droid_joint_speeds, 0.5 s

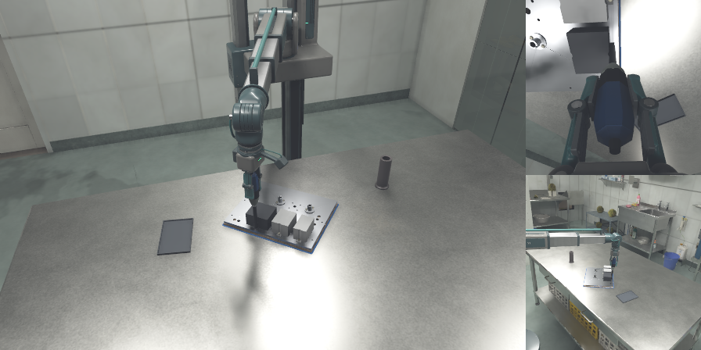R joints 21 88 176 176 0 -89 -70, 801 -290 165, -2 0 -100, 75 -66 -2, 30. Torso joints 690. Base. Camera 1682 -464 831, -80 19 -57, 25 97 -4

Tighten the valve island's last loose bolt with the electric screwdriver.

[0.00, 0.00, 0.000, 0.000, 0.00, 0.00, 0.00, 0.79, 0.000, 0.000, 0.000, 0.000]
